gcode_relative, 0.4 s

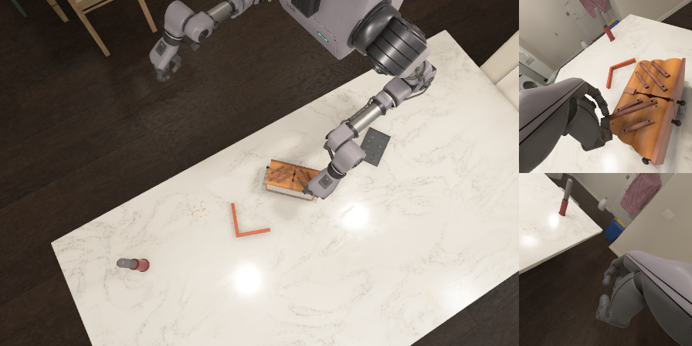R 378 -332 270, -1 0 -100, 100 0 -1, 7, tips 15 31 108, 22 62 110, 5 43 74, -11 40 66, -27 38 60. L 240 290 131, 0 0 -100, -100 -1 0, 0, tips 15 -39 108, 22 -55 109, 5 -45 63, -12 -43 56, -28 -40 51. Base. Camera 587 402 1358, -18 -22 -96, -76 65 0

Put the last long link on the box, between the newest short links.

T1 G91 G1 X0.0 Y0.0 Z0.0 A0.0 B0.0 C0.0 S6.7
T2 G91 G1 X0.0 Y-0.4 Z-4.0 A-1.4 B-0.1 C0.5 S0.0
